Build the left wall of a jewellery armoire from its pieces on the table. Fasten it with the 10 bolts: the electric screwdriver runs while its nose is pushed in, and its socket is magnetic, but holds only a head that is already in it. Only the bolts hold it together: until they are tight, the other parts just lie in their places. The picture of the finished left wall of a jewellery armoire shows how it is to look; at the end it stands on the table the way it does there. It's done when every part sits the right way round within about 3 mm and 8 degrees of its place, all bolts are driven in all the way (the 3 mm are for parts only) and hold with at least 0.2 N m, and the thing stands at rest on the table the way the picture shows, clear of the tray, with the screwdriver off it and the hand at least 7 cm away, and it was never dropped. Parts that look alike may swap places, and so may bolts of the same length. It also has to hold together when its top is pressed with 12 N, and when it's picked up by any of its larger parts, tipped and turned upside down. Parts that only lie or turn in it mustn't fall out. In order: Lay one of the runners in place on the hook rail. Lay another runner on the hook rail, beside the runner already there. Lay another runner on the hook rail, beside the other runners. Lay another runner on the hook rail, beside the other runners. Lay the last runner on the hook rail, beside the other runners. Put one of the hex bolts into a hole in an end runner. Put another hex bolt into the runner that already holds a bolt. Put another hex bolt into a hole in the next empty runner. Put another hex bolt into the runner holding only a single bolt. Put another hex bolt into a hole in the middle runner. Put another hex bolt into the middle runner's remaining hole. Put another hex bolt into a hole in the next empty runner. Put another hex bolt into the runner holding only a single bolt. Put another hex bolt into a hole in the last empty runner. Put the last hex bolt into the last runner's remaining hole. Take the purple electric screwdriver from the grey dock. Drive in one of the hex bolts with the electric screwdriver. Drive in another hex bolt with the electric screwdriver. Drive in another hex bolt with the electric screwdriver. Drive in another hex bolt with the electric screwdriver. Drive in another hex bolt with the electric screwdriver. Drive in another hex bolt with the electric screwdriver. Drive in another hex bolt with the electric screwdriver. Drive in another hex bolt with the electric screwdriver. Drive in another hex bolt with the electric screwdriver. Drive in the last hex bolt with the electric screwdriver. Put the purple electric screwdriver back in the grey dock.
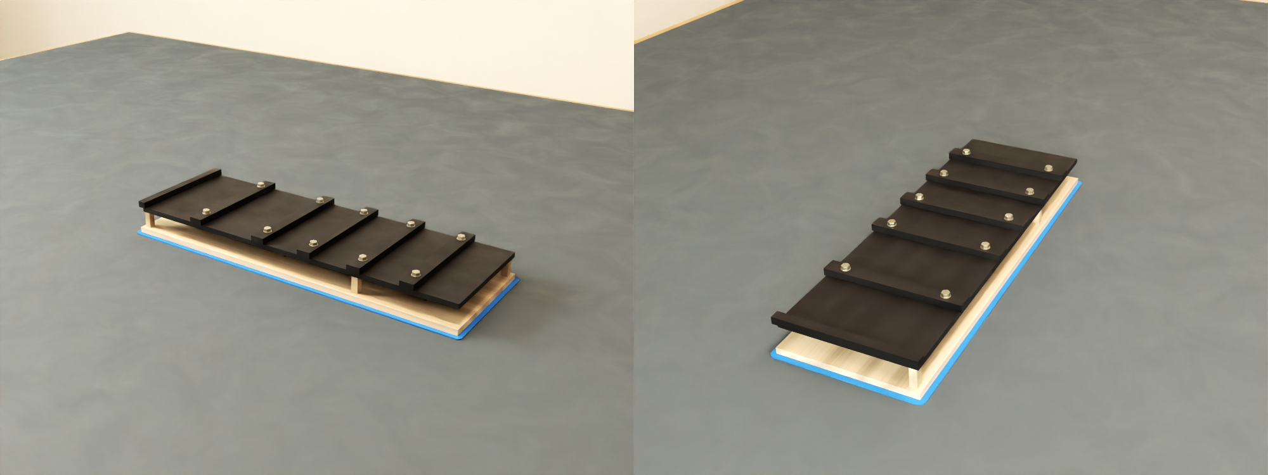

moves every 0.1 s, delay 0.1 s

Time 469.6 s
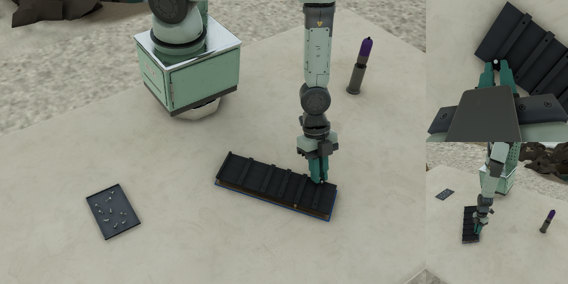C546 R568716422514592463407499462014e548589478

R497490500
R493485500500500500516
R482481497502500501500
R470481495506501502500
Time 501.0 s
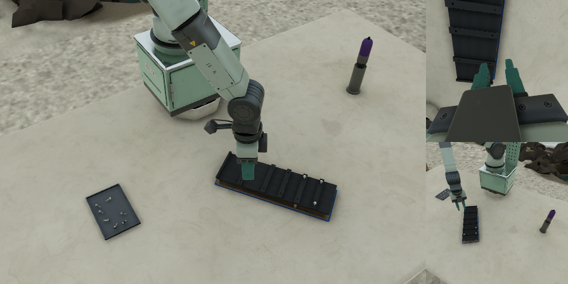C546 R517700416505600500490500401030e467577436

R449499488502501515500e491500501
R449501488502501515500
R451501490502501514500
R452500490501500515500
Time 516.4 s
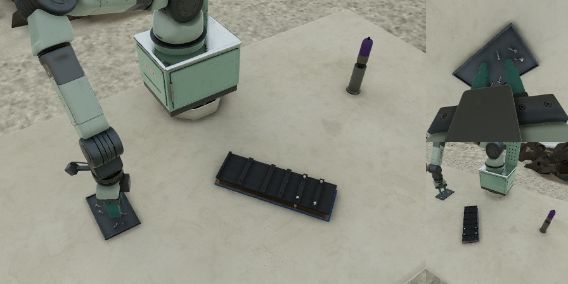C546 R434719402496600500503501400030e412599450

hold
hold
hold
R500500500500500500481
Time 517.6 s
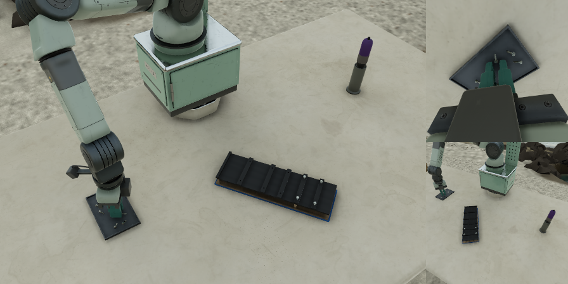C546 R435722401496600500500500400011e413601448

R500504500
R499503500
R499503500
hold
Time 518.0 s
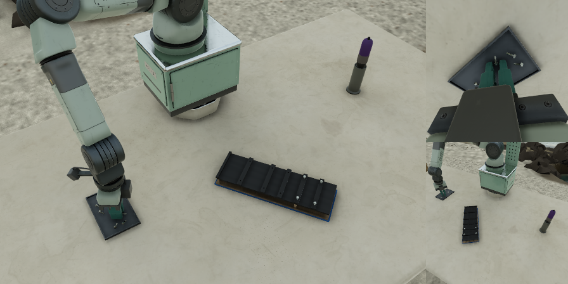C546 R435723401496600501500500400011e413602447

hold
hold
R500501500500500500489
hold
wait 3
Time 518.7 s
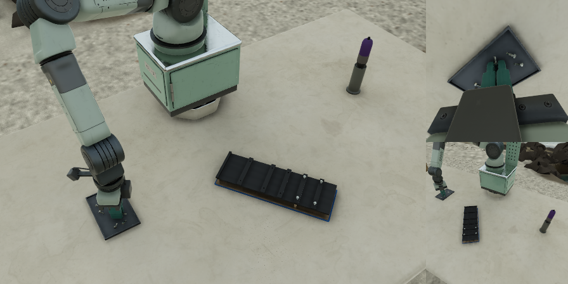C546 R435723401496600500500500400006e413602447

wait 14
R501499501
R503493501
R506485502
R516478505500498503500
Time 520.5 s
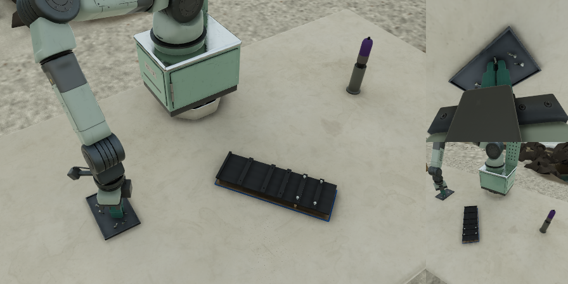C546 R435721401496600500500500400006e414599448

R525476509500495507500e524472493
R533478511500492512500
R535481512500491514500e544475483
R538484512499490515500
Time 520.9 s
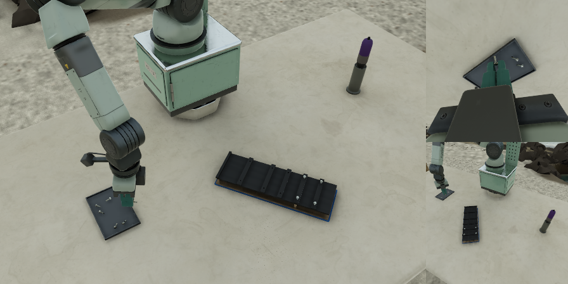C546 R447712405484599499508500400006e428588443

R537486512498490515500
R539487513497490516500e550490483
R537489514497490515500
R539490514497490515500
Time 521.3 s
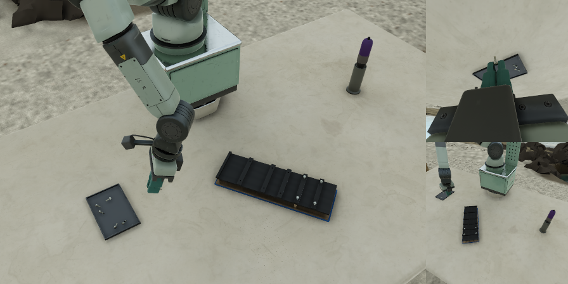C546 R462706410463593491522500403006e448583436

R541490513496490515500
R540490514495490514500e553505489
R540491514495490514500
R541493514494490514500
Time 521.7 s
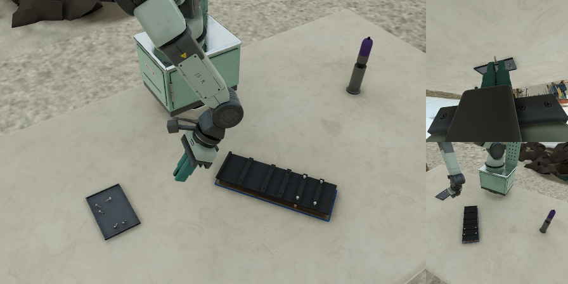C546 R479702416447582479537500407006e471584432

R542494514494490514500
R541495514493490514500e559519500
R542496514492490514500
R541499514492490513500
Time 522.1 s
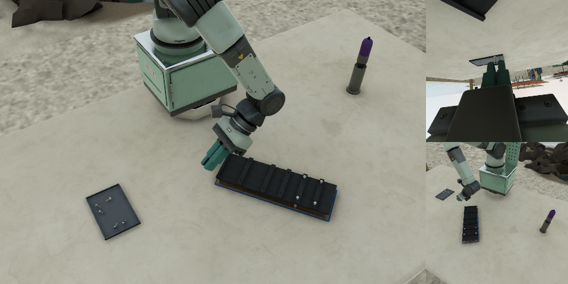C546 R495699421437569465549500413006e491589431

R541500514492489513500e558526511
R540501514491489513500
R540501514490490512500
R541502515490490511500
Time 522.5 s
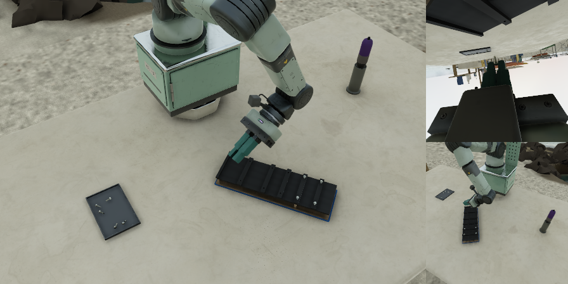C546 R514699428432549445563500422006e521602438

R540504515490490511500e556524536
R537508515489490511500e558523547
R533510515489490511500e554523552
R524510512491491509500e541521545
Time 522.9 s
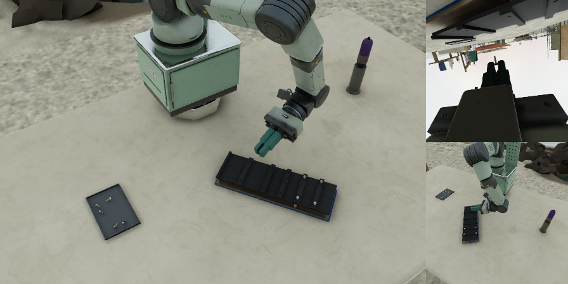C546 R529701433434531431572500431006e539610451

R516508508493493506500e527517534
R507505504
R502502501
hold
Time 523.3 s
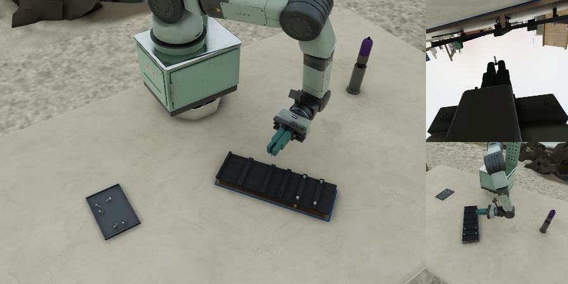C546 R536704437439517423579500438006e551617465

hold
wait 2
R504501496
R510503491
R515505487
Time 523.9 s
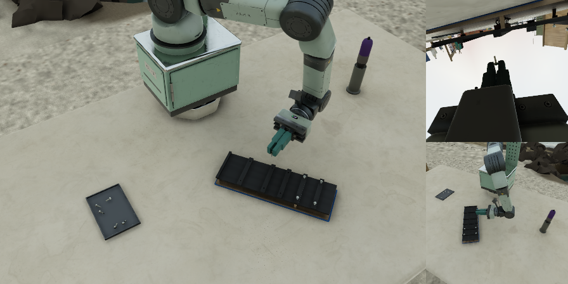C546 R537704436439517423579500438006e551617465

R519506485
R518506486500499500500
R516507487
R513507490
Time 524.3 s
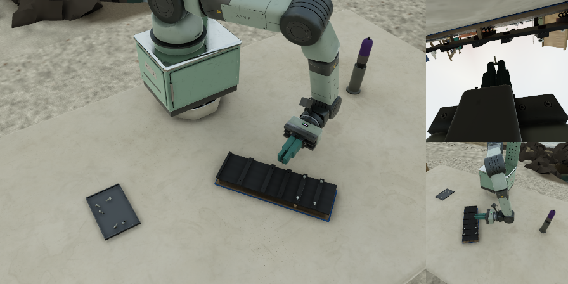C546 R544707431439517423578500438006e551621465

R509507494
R504506498
R502505500
R501504500
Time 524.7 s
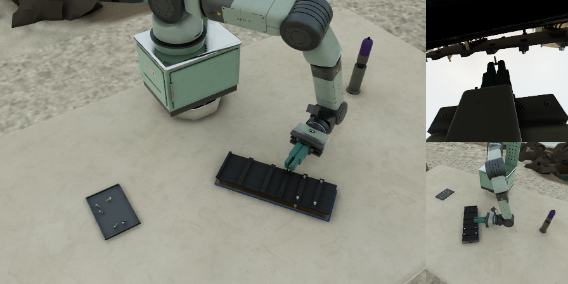C546 R548709428439517422579500438006e552624466

R500503500
R499502501
R499502501
R500502500
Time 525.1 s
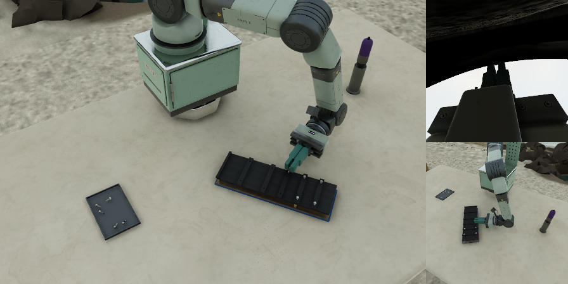C546 R548711428439517422579500438006e552626466

hold
R500502500
R500502500
hold
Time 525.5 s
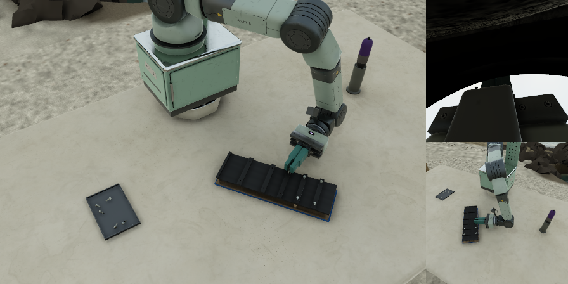C546 R548711428439517422579500438006e552626466

hold
hold
hold
hold
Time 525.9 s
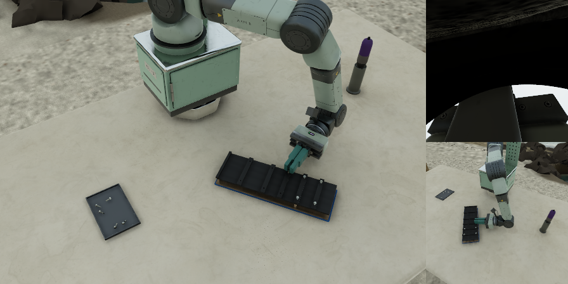C546 R548712428439517422579500438006e552627466

hold
hold
hold
hold
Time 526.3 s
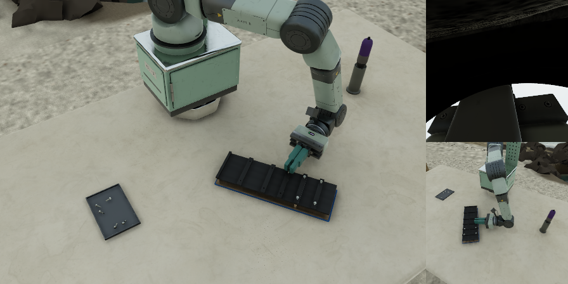C546 R548712428439517422579500438006e552627466

hold
hold
hold
hold
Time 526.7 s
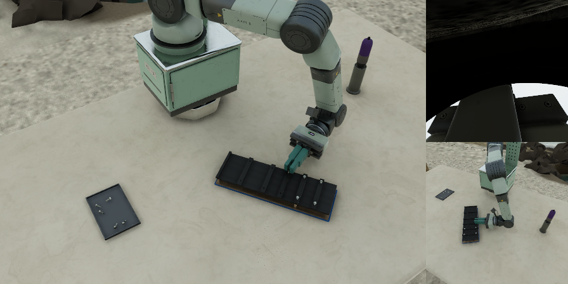C546 R548712428439517422579500438006e552627466

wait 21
R500501500500500500514
R499501500500500500508
hold
R500500500
hold
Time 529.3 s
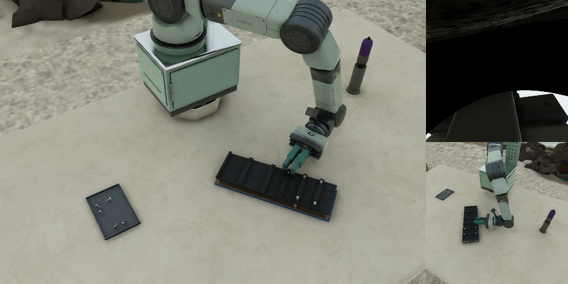C546 R547712428439517422579500438014e552627466

R500498501
R500496500
R498491500
R494485499500500500516
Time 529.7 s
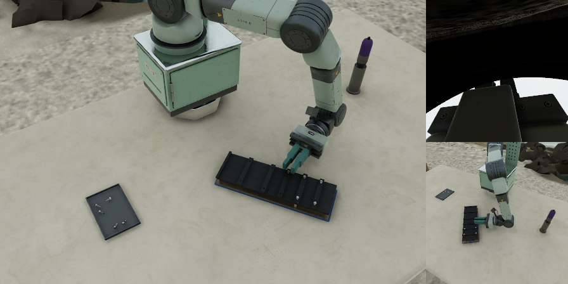C546 R547711428439517422579500438014e552626466

R484480498500501500500
R472477497501502499500e488471486
R461480496502502498500
R454484494503503497500
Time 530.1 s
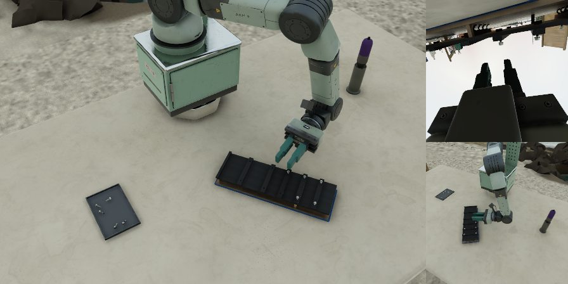C546 R541704427439518423578500438030e550617463

R452487493504504497500
R450489492504504497500e475475479
R451492492503504497500
R451495494503504497500
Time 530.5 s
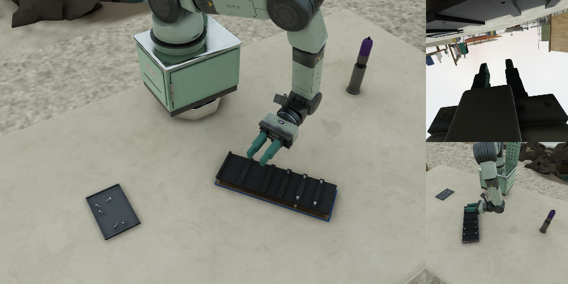C546 R521698424437524426576500435030e541605455

R451498495504504497500
R449500495504503497500e474489481
R447501495503503497500
R445501496503504497500
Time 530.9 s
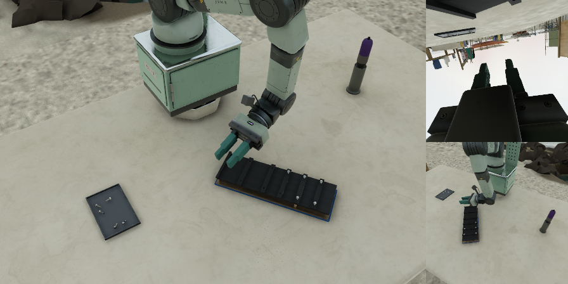C546 R497697422434532432572500431030e528598445

R447502495503504497500
R448502494504503497500e468494481
R450504493504503496500
R451507492503504496500
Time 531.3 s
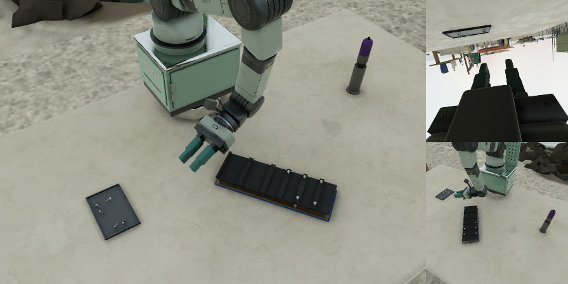C546 R477697419433537436569500428030e519596440

R450509492503504496500
R451509492503503497500
R450510492503503497500
R452511493503503496500
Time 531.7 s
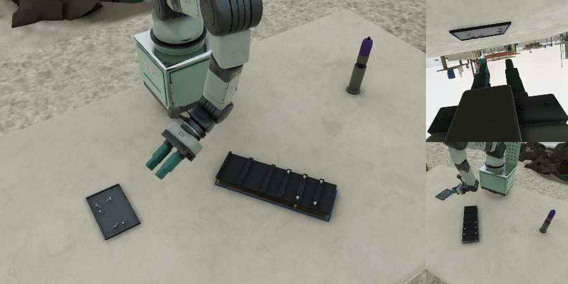C546 R456701416432544441565500424030e504596432

R452513494503503496500e457505486
R452516494503503496500
R459518495503503496500
R469519497503503496500
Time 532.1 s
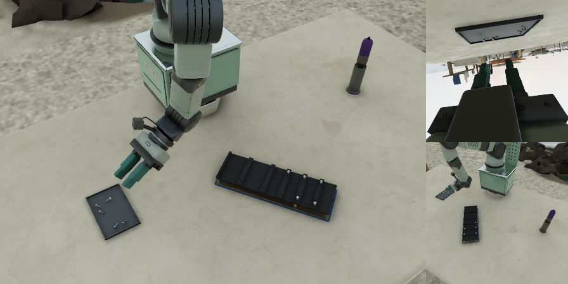C546 R433708413432551447561500421030e483600425

R480518498502503497500
R490517499502503498500
R496512500
hold
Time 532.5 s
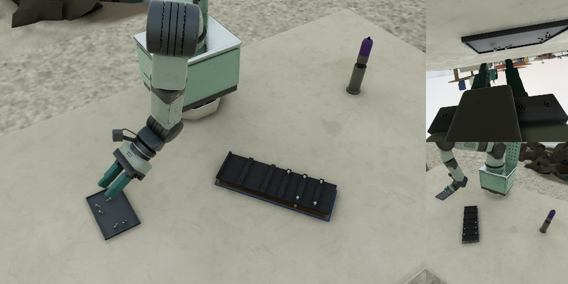C546 R426715412432555452558500418030e478604423

R500501500500500499500
hold
hold
hold
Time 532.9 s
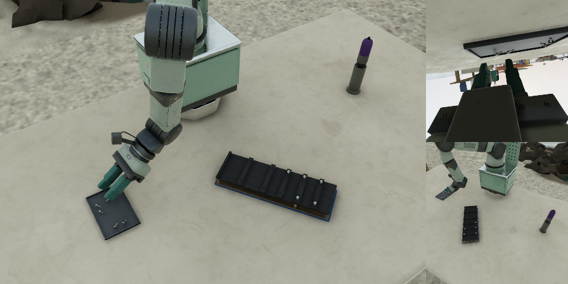C546 R426716412432556452558500418030e477604423

R500501500500500500481
R500503500
R500505500
R500506500
R500506500
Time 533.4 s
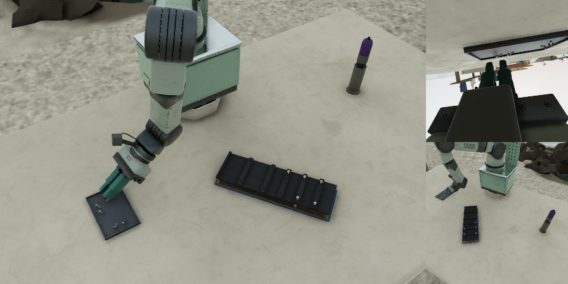C546 R426717412432556452558500418011e477605423

R500505500
R501505499
R501505499
R501504500
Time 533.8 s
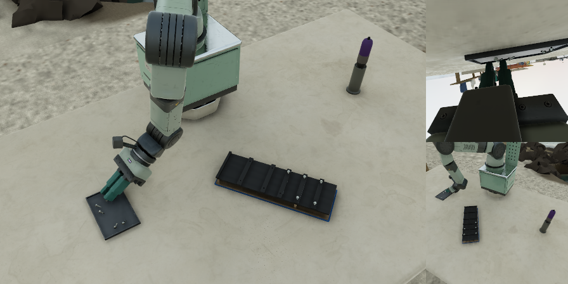C546 R426720412432556452558500418011e477608422

R500503500
R499503500
hold
R500501501
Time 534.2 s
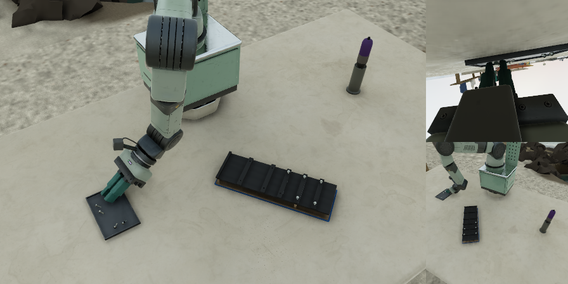C546 R426721412432555452558500418011e477609422

R500501501500501500489
hold
hold
hold
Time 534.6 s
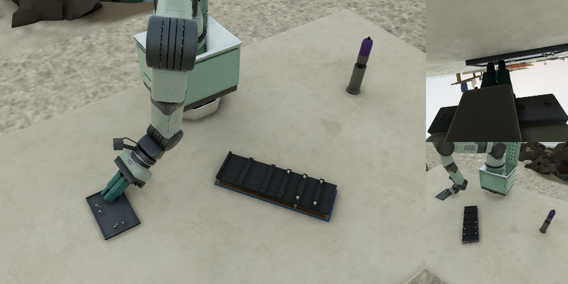C546 R426721412432555452557500418006e477610422

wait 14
R501501500
R503495500
R507488500
R516481500502502498500
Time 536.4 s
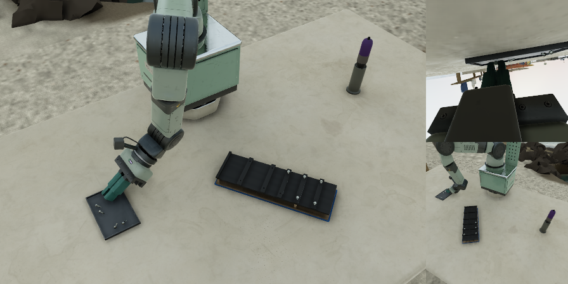C546 R426719412432555452557500418006e478609422

R526479499503505495500
R531480498505509493500
R534483497506511490500
R537486497506513488500
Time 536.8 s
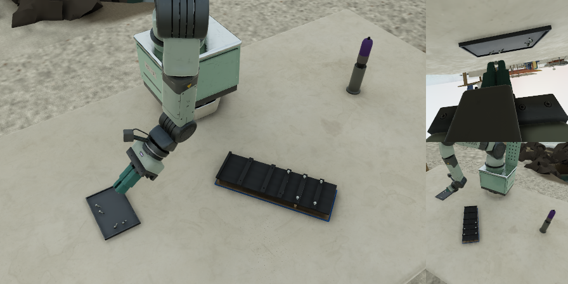C546 R439710412433565464547500412006e485591429

R537488498506513488500
R537489499505513487500
R536491499504513487500
R537493499504513487500
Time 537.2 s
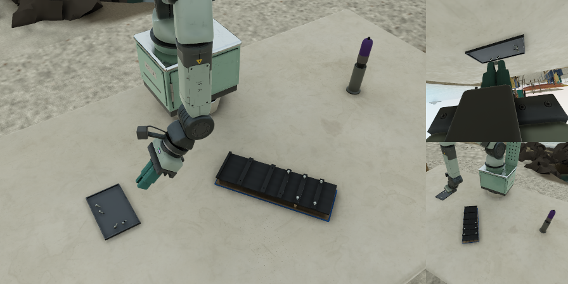C546 R453706411440577479532500405006e487581435

R538495499504513487500e486488506
R538496500503513486500
R537495501502513486500
R539496501501513486500
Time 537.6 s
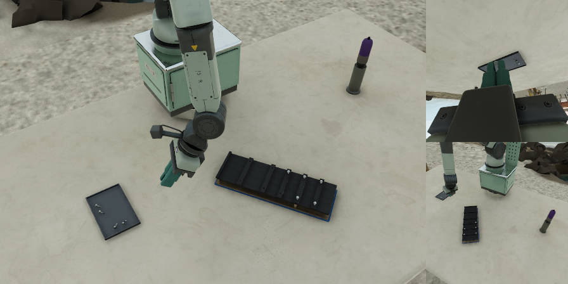C546 R471703411455589495511500401006e482574439

R539497502501513487500
R538498501501512487500
R538498499500512486500
R538498498499513486500
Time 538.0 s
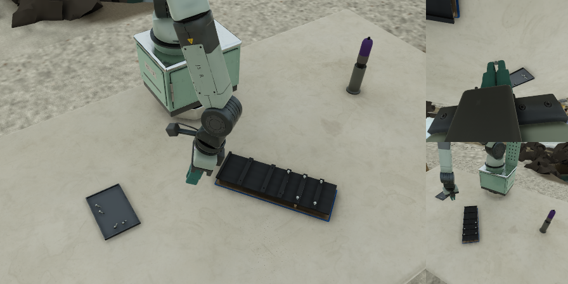C546 R485702412471596501495500400006e479573439

R538498499498513486500
R540499499497513486500
R539499500497513487500
R539499500497513487500
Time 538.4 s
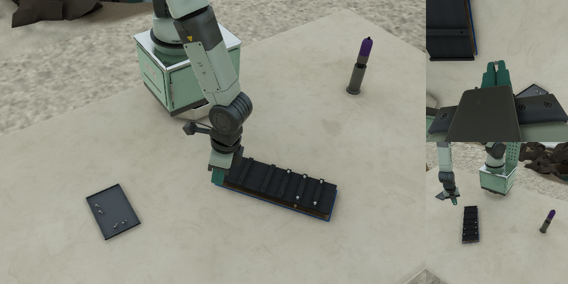C546 R504702411493600502474500403006e477573439

R538501501496513487500
R539503502495512487500
R540504503494512487500
R540505503494513488500
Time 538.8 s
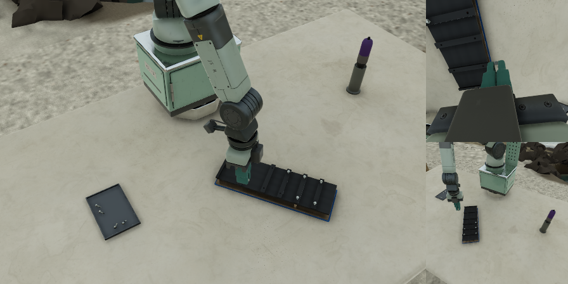C546 R520703412511599494457500410006e483573440

R540507502494513488500
R537509500493512488500
R534511501492512488500
R524511501493511491500
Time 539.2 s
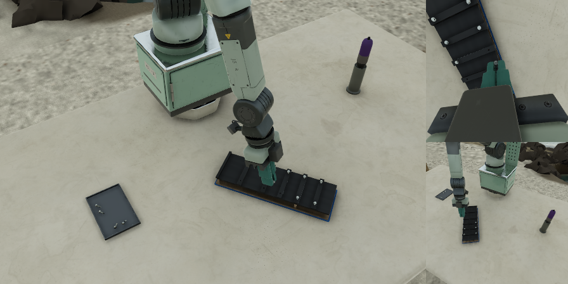C546 R535706412524596483443500418006e496574442

R514510500494509493500
R506506500496505496500
hold
hold
